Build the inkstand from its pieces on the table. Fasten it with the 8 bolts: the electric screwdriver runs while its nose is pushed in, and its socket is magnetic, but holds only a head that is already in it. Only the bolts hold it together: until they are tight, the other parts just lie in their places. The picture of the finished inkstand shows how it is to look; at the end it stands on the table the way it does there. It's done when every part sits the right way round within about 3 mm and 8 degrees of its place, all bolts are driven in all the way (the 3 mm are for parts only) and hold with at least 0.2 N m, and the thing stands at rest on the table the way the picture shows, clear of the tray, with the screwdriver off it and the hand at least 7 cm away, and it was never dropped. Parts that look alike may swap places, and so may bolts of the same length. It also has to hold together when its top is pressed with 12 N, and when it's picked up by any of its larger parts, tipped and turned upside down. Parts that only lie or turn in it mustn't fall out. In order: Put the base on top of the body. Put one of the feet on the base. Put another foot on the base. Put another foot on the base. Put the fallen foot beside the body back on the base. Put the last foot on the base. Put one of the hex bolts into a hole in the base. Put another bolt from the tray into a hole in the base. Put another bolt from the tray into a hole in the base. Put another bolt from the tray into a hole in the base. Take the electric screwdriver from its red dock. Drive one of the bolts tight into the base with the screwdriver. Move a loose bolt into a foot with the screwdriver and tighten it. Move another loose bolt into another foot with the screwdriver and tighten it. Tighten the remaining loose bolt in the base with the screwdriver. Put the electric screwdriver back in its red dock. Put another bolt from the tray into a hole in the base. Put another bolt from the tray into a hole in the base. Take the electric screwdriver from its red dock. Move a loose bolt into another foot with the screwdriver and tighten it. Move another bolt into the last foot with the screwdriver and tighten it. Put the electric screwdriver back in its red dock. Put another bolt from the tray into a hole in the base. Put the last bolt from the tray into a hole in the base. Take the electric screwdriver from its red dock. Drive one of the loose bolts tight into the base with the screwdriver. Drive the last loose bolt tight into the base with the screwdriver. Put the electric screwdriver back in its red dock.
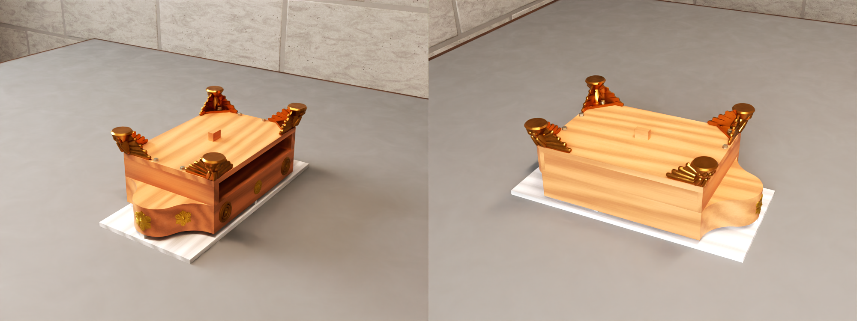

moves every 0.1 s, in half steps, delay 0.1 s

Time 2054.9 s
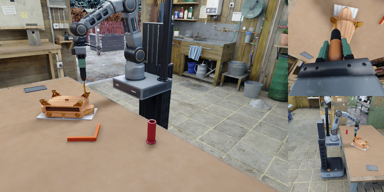C523 R413567518500600500530500405033e471484570

R480480490500540500500
R477482491500558500500
R475488492500574500500
R473494491500584500500
R473496491500590500500
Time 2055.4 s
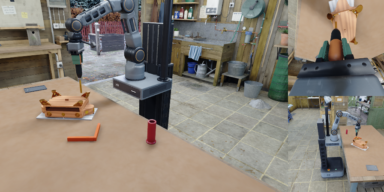C523 R407563516500600500481500402033e467486567

R473498491500590500500
R471498490500592500500
R471498490500592500500
R471496490500592500500
R473496491500592500500
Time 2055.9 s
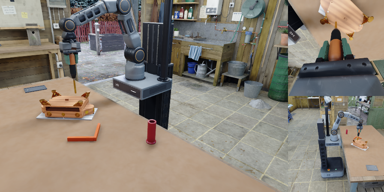C523 R399563513500600501415500447033e461488564

R473498491500592500500
R471498490500592500500
R471498490500592500500
R471498490500592500500
R473498491500592500500
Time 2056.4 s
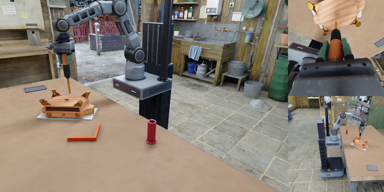C523 R392563510500600501404500526033e456491560

R473498491499592502500
R473496491499592502500
R473498491500592500500
R471498490498592499500
R471498490498592499500
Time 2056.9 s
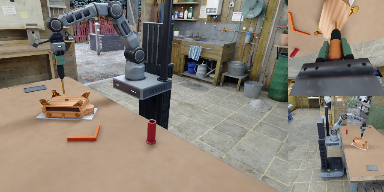C523 R385563508500600501454499589033e450495557

R471496490500592500500
R473498491500592500500
R473498491500594500500
R473498491500594500500
R473496491500592500500
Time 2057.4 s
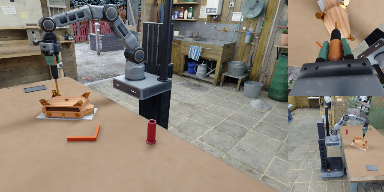C523 R377563505500600501535499594033e444500553

R473498491500592500500
R473496491500592500500
R472498488499592502500
R474500489500588500500
R476504493500580500500
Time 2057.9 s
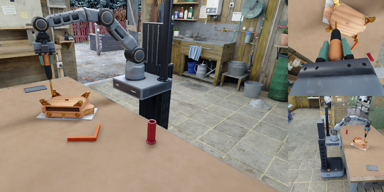C523 R370563502500600501593500537033e439506550

R480508495500566500500
R484512495502552501500
R490516497502534501500
R496516500499518502500
R500514500
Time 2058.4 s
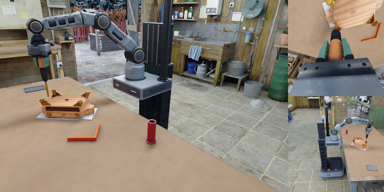C523 R366566501500600501600500490033e436509548

R500510500
hold
R500500500501500498500
hold
hold
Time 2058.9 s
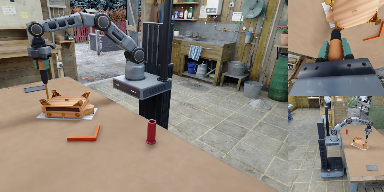C523 R366568501500600501599500489033e435510548

hold
R502498501
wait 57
R498498499
R498500496
R498504496
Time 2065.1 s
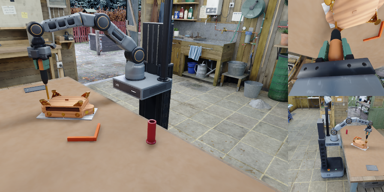C523 R366569500500600501599500489033e435510548

R498502496
hold
R498500499
hold
R500500500
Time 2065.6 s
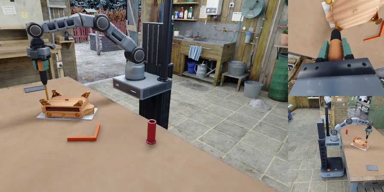C523 R365570500500600501599500489033e434511548

hold
R502500501
hold
R500498500
hold
hold
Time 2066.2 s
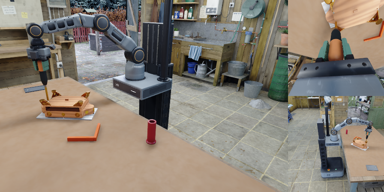C523 R365570500500600501599500489033e434511548

hold
hold
hold
R500498500500494500500
R500500500500474500500
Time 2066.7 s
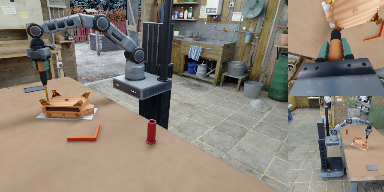C523 R365570500500600501600500490033e434511547

R502500501500450500500
R502502501499424502500
R500500500499408502500
R500500500500398500500
R500500500500398500500
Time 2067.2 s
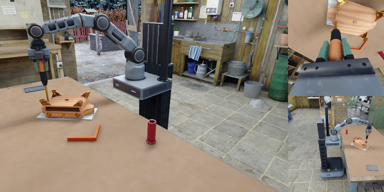C523 R366570500500600501583499555033e434511548

R500500500499398502500
R500502500499396502500
R500500500500396500500
R500500500500396500500
R500500500500398500500
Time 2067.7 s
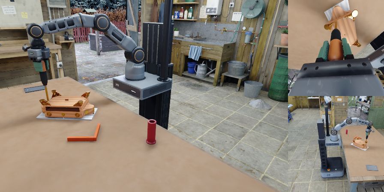C523 R366570500500600501506499600033e435511548

R500500500500398500500
R500500500500398500500
R499500502500396500500
R499500502500396500500
R499500502500396500500
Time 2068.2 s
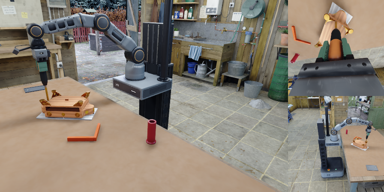C523 R366570500500600501424500564033e435511548

R500500500500398500500
R500500500500398500500
R500500500500398500500
R500500500500396500500
R500500500500396500500
